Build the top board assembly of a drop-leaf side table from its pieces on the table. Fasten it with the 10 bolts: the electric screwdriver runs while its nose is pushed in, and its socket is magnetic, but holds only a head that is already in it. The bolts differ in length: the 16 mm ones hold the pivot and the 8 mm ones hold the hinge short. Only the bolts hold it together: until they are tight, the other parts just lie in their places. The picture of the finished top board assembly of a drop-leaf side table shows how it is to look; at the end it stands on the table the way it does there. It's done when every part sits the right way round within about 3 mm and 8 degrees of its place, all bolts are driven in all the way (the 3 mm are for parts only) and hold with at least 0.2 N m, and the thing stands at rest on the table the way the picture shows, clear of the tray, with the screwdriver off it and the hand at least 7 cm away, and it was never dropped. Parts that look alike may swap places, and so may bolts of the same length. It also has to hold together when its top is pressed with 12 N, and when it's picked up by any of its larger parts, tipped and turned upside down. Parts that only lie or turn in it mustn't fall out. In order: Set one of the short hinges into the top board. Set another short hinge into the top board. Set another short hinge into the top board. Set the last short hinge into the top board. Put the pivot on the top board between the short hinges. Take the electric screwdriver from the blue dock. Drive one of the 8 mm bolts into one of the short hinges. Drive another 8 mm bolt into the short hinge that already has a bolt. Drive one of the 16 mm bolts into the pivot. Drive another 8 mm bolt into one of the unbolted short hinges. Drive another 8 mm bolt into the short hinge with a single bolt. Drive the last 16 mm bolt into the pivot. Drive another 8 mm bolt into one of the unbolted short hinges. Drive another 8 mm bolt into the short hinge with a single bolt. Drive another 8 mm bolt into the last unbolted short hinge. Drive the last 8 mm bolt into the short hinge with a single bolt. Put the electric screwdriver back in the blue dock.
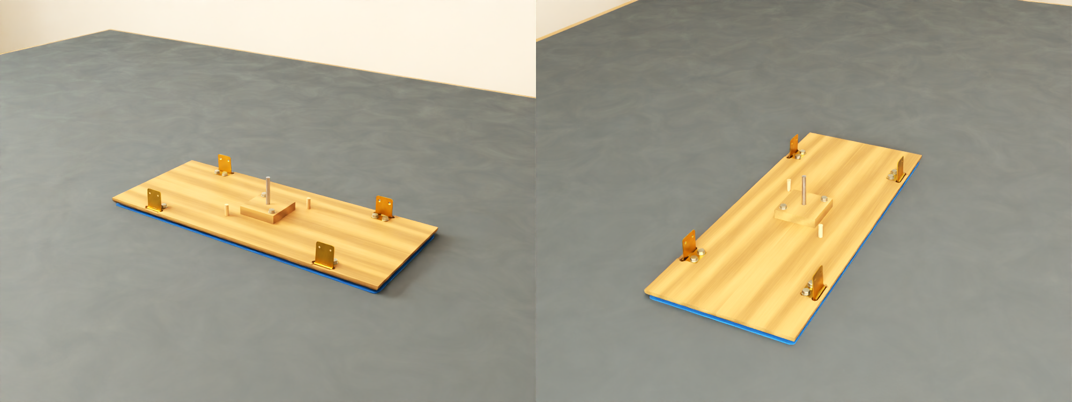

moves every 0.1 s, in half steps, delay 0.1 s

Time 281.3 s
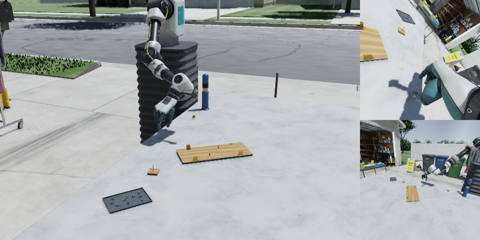C521 R479655636486599505434495425025t515519624i515574625m506544574r490541566l478539559e462592724

hold
hold
hold
hold
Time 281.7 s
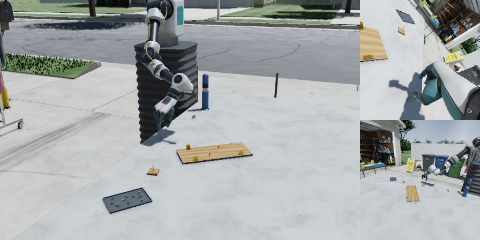C521 R479655637486599505435494425025t515519624i515574625m506544574r490541566l478539559e462592724

hold
hold
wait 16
R502496506500498500500t500495500i500505500
R507496516500492500500
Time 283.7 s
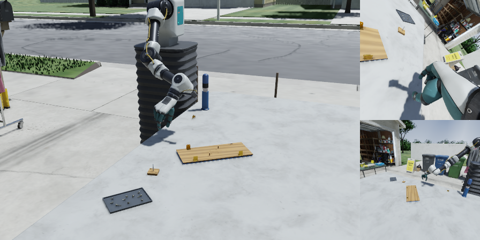C521 R479655637486599505435494425025t515519624i515575625m506544574r490541566l478539559e462592724

R515496531500486498500
R524496549500478496500
R530494565500470496500
R535496575502466496500
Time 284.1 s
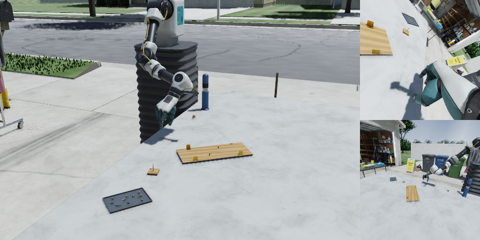C521 R483655644487599503445495417032t515515624i515579625m506544574r490541566l478539559e450593728

R539498579504464496500
R541502582504464496500
R541504580502464494500
R539504579502464494500
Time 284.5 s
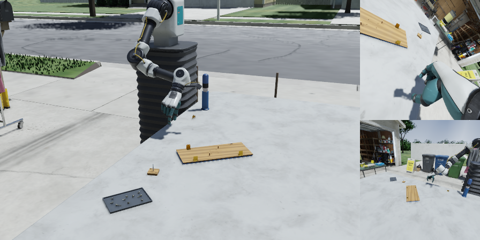C521 R491655660489599501468498405032t515515624i515579625m506544574r490541566l478539559e439594734

R539502579502464496500
R539502579502464496500
R539500577502464494500
R537498577502464494500
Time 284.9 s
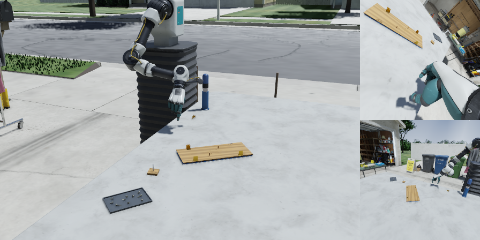C521 R499656677492600500493499400032t515515624i515579625m506544574r490541566l478539559e433597743

R539498579502462496500
R541500578502464496500
R541502578504464496500
R541502580504464494500
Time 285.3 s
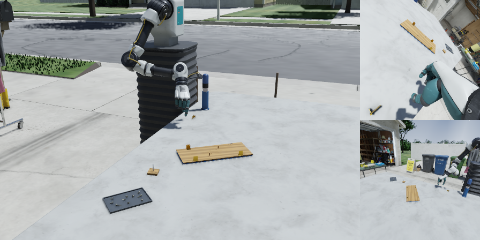C521 R507656693496600499519500402032t515515624i515579625m506544574r490541566l478539559e432602755

R539502579502464494500
R535500573502466496500
R532500561502472496500
R524498545500480496500
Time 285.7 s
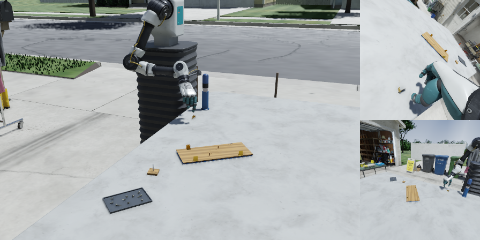C521 R515656709499600500544501410032t515515624i515579625m506544574r490541566l478539559e433606768

R515498527500486498500
R510498512
hold
hold
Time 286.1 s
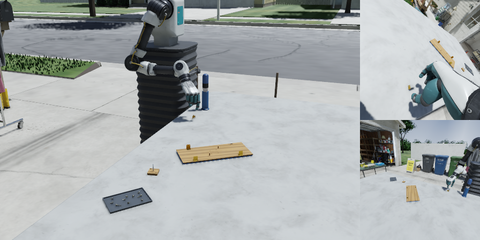C521 R518656713500600500551500414032t515515624i515579625m506544574r490541566l478539559e433607772

hold
hold
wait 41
R502498500500498500500
R500498500500490500500
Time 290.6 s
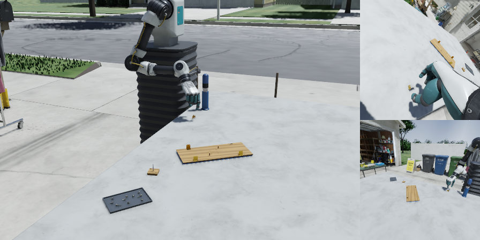C521 R518656713500600500551500414032t515515624i515579625m506544574r490541566l478539559e433607771

R500500498500482500500
R500500498500474500500
R500500496500468500500
R502500496500462500500
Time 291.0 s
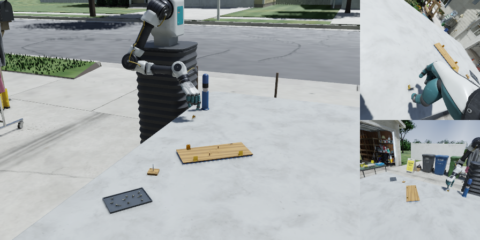C521 R517657713500600500566500424032t515515624i515579625m506544574r490541566l478539559e428603765

R500502494500462500500
R500502494500462500500
R502500494500462500500
R502500496500460500500
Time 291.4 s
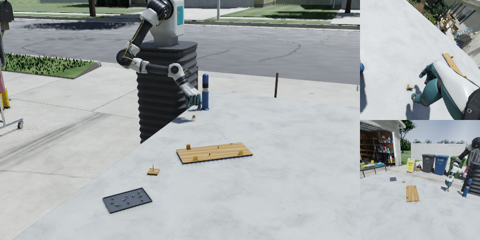C521 R517657711500600500584500445032t515515624i515579625m506544574r490541566l478539559e423596754

R502500496502460500500
R500502496502462500500
R500500494500462500500
R500500494500462500500
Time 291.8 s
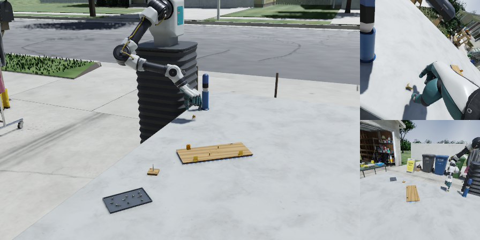C521 R517658710500600500596500471032t515515624i515579625m506544574r490541566l478539559e421588743

R502500494500462500500
R502500494500462500500
R502500494500462500500
R500500494500462500500
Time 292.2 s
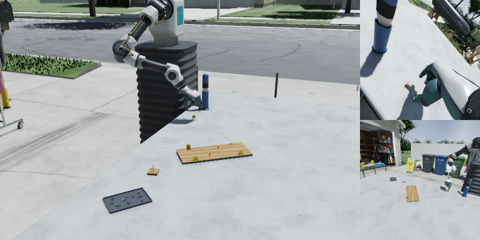C521 R516659709500600500600500499032t515515624i515579625m506544574r490541566l478539559e422582734

R500500494500462502500
R500500494500462502500
R500500494500462500500
R500500496500462500500
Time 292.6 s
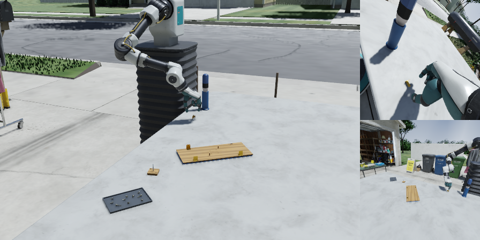C521 R516659707500600500597500526032t515515624i515579625m506544574r490541566l478539559e426578727

R500500498500460500500
R502498498502460500500
R502498496502462500500
R502500494500462500500
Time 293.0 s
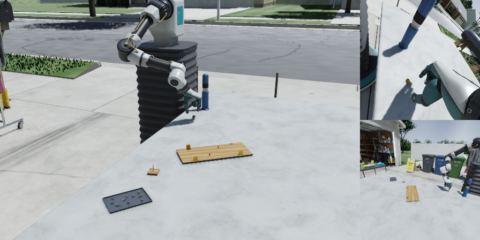C521 R516660706500600500585500552032t515515624i515579625m506544574r490541566l478539559e432580725

R500500494500462500500
R500500496500462502500
R500502496500462502500
R500502494500462500500
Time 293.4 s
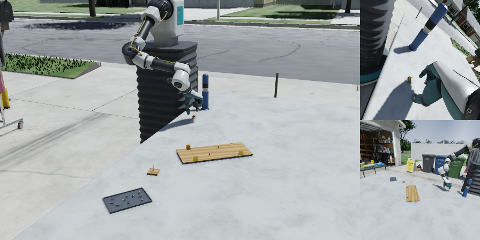C521 R516660705500600500568500574032t515514624i515579625m506544574r490541566l478539559e439586726

R500500494500462500500
R500500496500460502500
R500502498500464502500
R500504496500470500500
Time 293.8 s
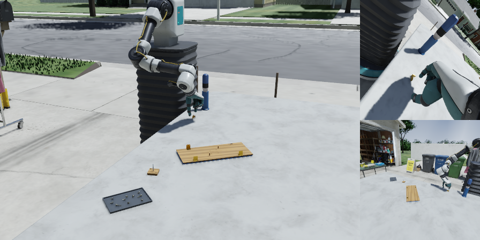C521 R516661704500600501545499589032t515514624i515579625m506544574r490541566l478539559e448591727

R500512496500478500500
R500526500500488502500
R502530506
R506518512
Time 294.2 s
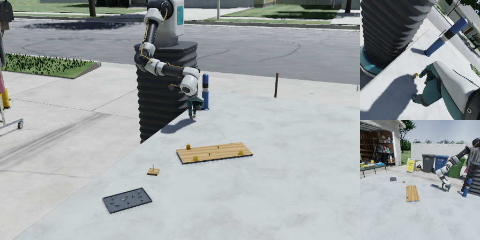C521 R516666704500600501535499594032t515514624i515579625m506544574r490541566l478539559e454596729

R507506516498500500500
R507500518
R507498522
R507496520
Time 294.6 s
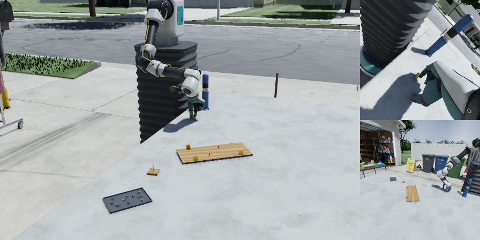C521 R517667707500600500535500594032t515514624i515579625m506544574r490541566l478539559e454597732

R505492518
R505482514
R505472516
R505462524
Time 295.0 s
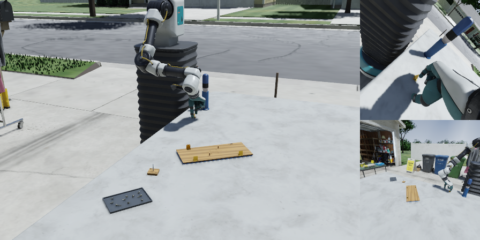C521 R518664710500600500535500594032t515514624i515579625m506544574r490541566l478539559e452597732

R505462532
R505466534
R503478528
R501488516
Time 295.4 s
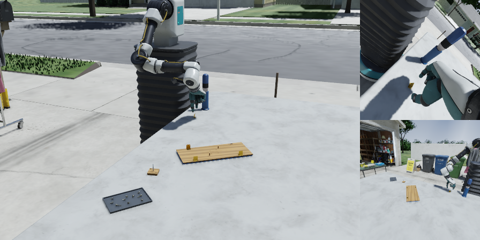C521 R519658716500600500535500594032t515514624i515579625m506544574r490541566l478539559e447595732

hold
hold
R502498500
hold
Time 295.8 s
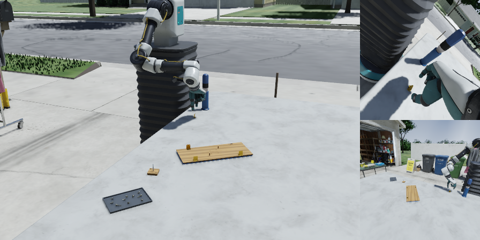C521 R519658717500600500535500594032t515514624i515579625m506544574r490541566l478539559e447595732

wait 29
Rt500502500
R500498502500506500500t500506500i500495500m500500499r500500499
R500498502500514500500t500510499i500492499m500500497r500500497l501500497
R500500502500522500500t501512499i501489499
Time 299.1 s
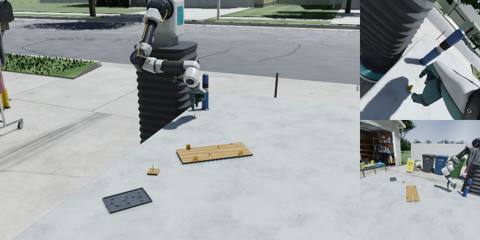C521 R519658717500600500538500593027t515518624i515577625m506544574r490541566l478539559e446594731

R500502502500530500500t500507499i500494499m500500497r500500497
R500502502500536500500t501508499i501493499m500500497r500500497l501501497
R500500502500538500500t500504500i500496500m500500497r500500497
R500500502500538498500t500506499i500494499m500500497r500500497l500501498
